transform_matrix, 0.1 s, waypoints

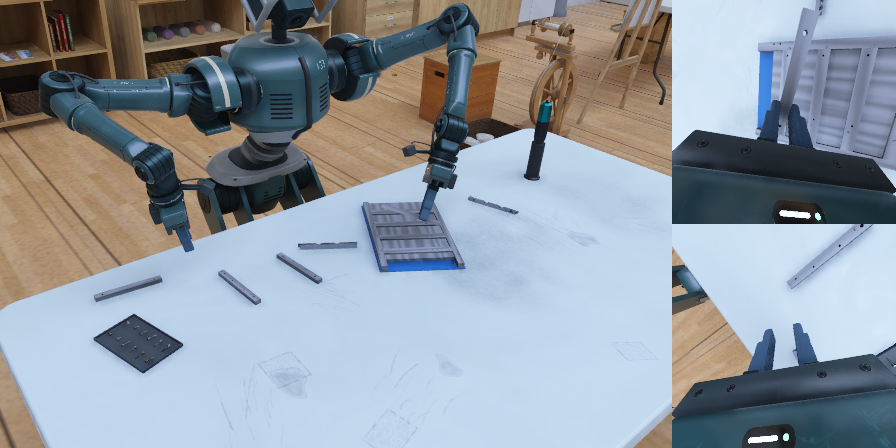R 267 -405 857, -6 26 -96, 93 -33 -15, 27. L 481 102 854, 13 -45 -88, -69 60 -41, 14. Base. Camera 1356 -873 1575, -67 54 -50, 62 79 3
right matrix: 0.359 0.931 -0.065 0.267 0.906 -0.331 0.265 -0.405 0.225 -0.154 -0.962 0.857; gripper: 0.027
left matrix: -0.711 -0.691 0.132 0.481 -0.663 0.596 -0.454 0.102 0.235 -0.410 -0.881 0.854; gripper: 0.014
base: 0.000 0.000 0.000

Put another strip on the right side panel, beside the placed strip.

right matrix: 0.174 0.985 -0.021 0.240 0.982 -0.171 0.077 -0.498 0.073 -0.034 -0.997 0.831
left matrix: -0.610 -0.789 0.070 0.494 -0.784 0.589 -0.198 0.092 0.115 -0.176 -0.978 0.838; gripper: 0.000
